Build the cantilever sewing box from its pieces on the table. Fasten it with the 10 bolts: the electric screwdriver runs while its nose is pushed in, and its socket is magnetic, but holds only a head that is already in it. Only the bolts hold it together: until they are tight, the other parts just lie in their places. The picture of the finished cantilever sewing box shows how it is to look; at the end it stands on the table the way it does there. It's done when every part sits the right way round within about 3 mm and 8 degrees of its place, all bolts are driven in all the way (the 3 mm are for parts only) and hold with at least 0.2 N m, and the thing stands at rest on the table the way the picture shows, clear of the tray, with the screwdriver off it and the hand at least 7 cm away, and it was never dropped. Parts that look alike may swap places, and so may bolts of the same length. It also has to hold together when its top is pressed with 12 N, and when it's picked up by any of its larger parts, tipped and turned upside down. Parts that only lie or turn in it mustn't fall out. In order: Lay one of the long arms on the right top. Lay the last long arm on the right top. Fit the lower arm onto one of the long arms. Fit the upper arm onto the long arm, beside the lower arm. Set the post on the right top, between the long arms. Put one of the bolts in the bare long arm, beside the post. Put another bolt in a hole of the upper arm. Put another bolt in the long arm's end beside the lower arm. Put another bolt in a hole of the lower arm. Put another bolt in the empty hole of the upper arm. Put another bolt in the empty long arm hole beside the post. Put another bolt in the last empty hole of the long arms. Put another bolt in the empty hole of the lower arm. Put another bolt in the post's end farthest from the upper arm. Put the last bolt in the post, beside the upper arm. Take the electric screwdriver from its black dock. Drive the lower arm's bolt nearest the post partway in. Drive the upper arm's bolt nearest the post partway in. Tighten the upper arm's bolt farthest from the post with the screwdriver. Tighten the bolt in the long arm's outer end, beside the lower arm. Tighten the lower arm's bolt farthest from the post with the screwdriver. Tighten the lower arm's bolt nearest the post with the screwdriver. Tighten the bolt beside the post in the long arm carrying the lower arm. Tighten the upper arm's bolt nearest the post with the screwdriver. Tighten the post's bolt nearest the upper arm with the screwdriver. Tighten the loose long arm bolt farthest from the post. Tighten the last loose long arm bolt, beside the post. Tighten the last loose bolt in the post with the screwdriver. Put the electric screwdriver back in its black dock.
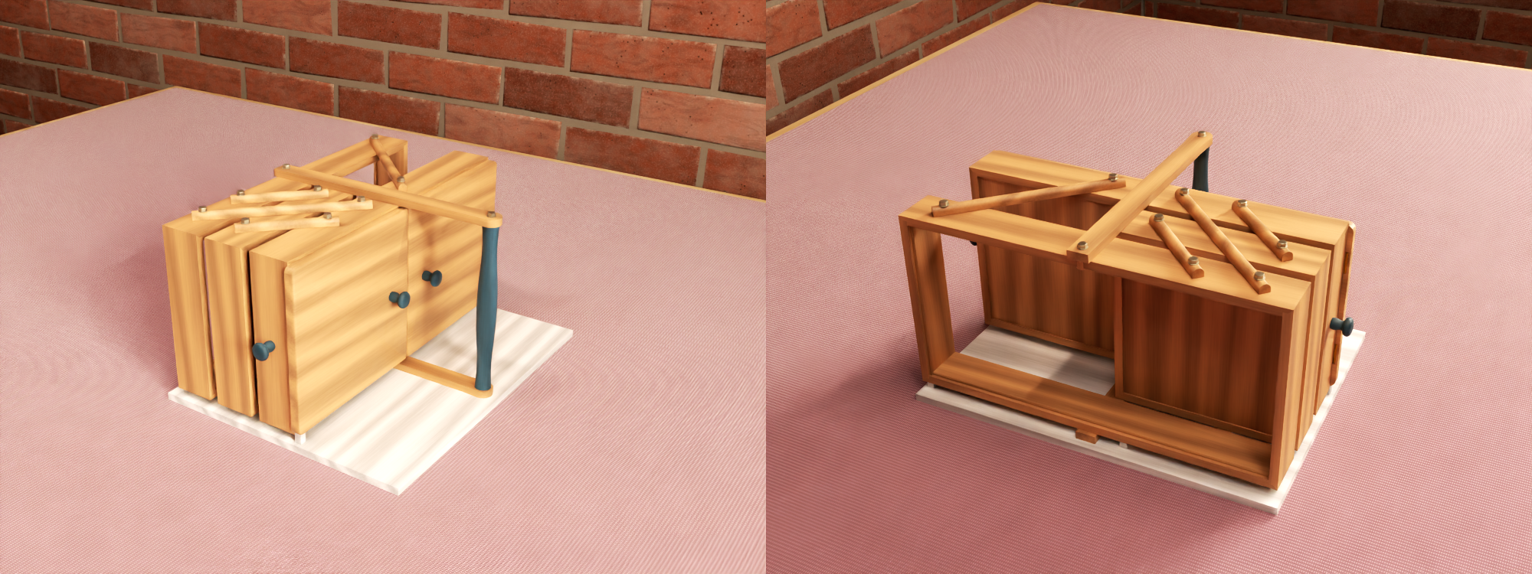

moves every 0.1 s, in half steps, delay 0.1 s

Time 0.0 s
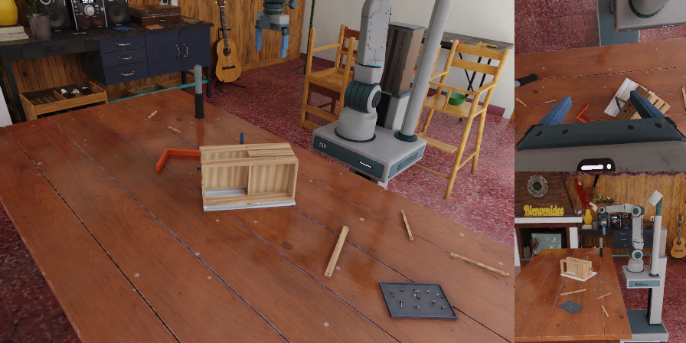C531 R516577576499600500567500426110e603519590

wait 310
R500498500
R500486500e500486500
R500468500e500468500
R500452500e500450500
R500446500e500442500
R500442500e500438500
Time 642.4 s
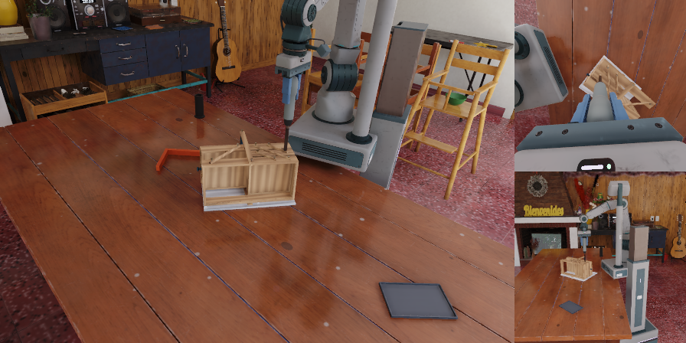C531 R527590497500600500441500419035e577502563

hold
hold
hold
hold
hold
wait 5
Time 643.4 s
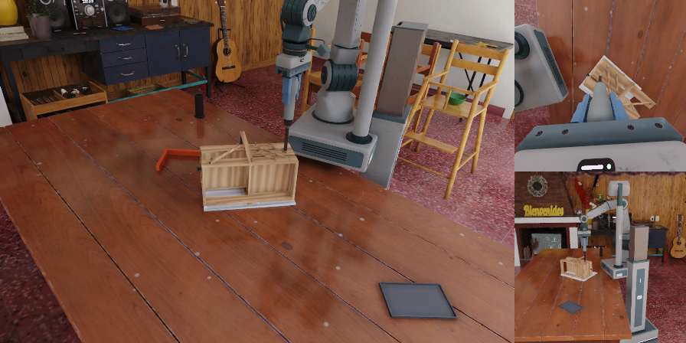C531 R527590497500600500441500419035e577502563

hold
hold
hold
hold
hold
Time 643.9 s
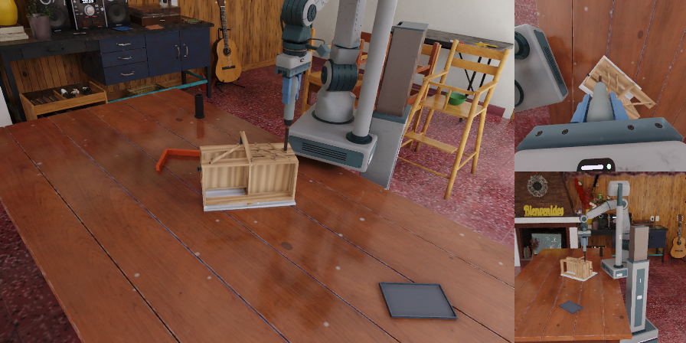C531 R527590497500600500441500419035e577502563

hold
hold
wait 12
R500502500
R501478502
R501454502
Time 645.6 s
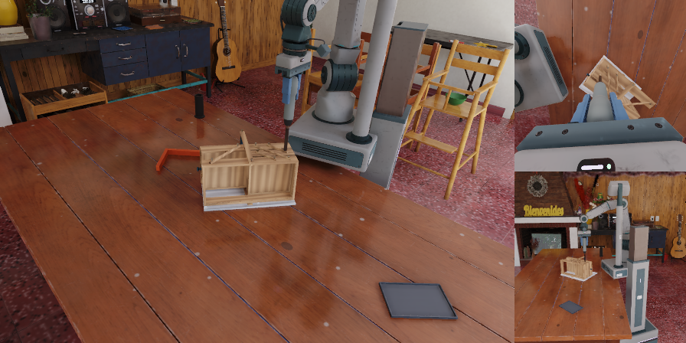C531 R527590497500600501441500419035e577502564

R501446502
R499456503
R485478512
R467496527
R449504540
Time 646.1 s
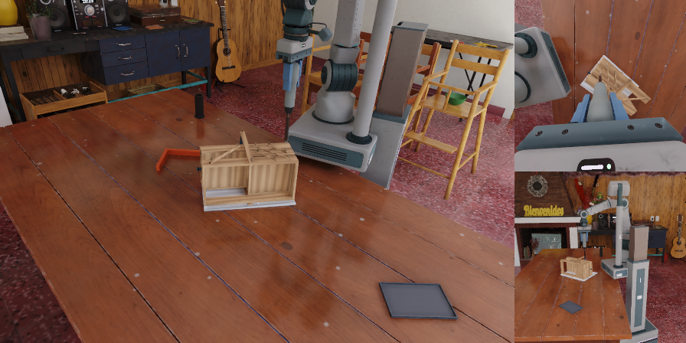C531 R525581499500600501441500419035e576501568

R443506542
R455504534
R472502521
R488500509
hold
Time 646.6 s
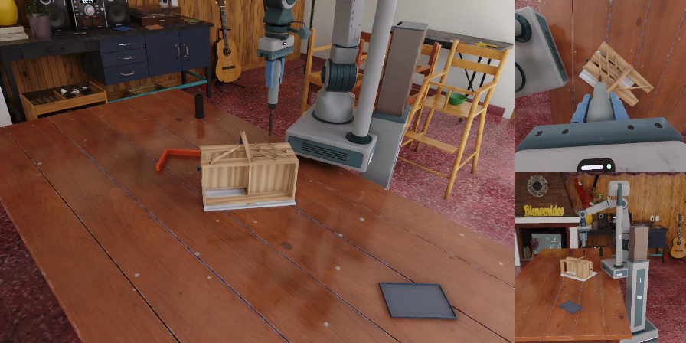C531 R514582507500600501441500419035e574501567

R500498500
hold
hold
hold
hold
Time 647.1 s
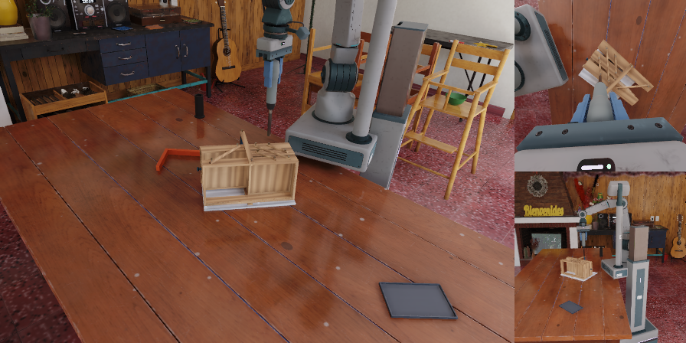C531 R514582507500600501441500419035e574501567

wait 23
R500506500
R501516497
R503524497e505504485
R506526498
R504522499
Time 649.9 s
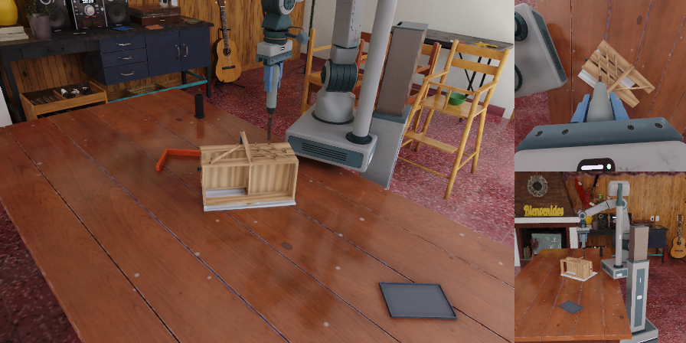C531 R515587506500600501441500419035e575502565

R500514500
R500506500
R502508499
hold
R500506500
